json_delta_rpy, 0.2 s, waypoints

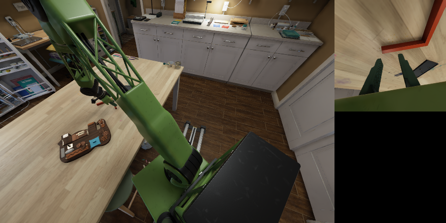R 738 68 47, 9 -34 -94, 100 1 9, 40. Base. Camera -3 145 710, 48 -41 -78, -65 -76 0

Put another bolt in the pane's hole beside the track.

{"arm": {"position": {"x": 9.3, "y": -27.6, "z": 0.0}, "rotation": {"roll": -5.7, "pitch": -0.9, "yaw": -15.8}}, "base": {"forward": -0.2, "left": 0.2, "turn_left": 0.0}}
